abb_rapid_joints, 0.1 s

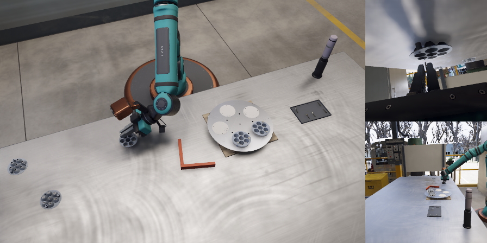R joints -2 3 125 -66 61 118, 639 -162 39, 19 -79 -58, 97 23 0, 6. Base. Camera 1384 88 1046, -63 -1 -78, -2 100 0
MoveAbsJ [-1.7,2.9,125.0,-66.3,61.3,118.1], vmax, fine, tool0;
g_MoveTo 6.1;
Set_base [0.0,0.0,0.0];

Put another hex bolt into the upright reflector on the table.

MoveAbsJ [-1.8,3.0,125.1,-66.4,61.3,118.3], vmax, fine, tool0;
g_MoveTo 0.0;
Set_base [0.1,-0.1,0.0];
